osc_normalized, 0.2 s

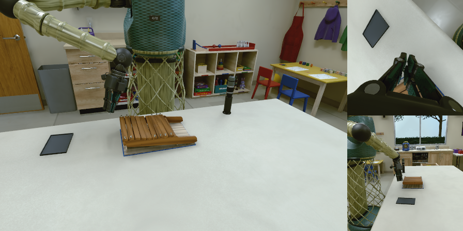R 564 -216 113, 25 -31 -92, -60 69 -40, 6. Base. Camera 1463 4 517, -89 8 -45, 8 100 2

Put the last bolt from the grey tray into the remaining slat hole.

[-0.088, 0.274, 0.035, 0.252, -0.164, -0.142, 0.99, 0.000, 0.000, 0.000]
